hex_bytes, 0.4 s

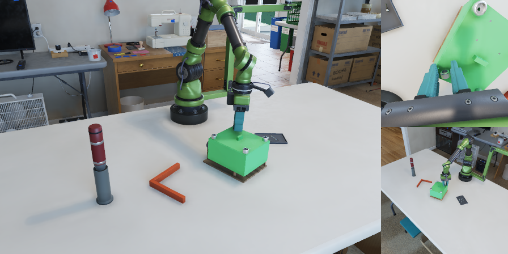R 167 462 958, -2 100 0, -10 0 -100, 26. Camera 581, 0 44 90, 100 -1 0

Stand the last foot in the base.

81180180A7EA6D37FFB98
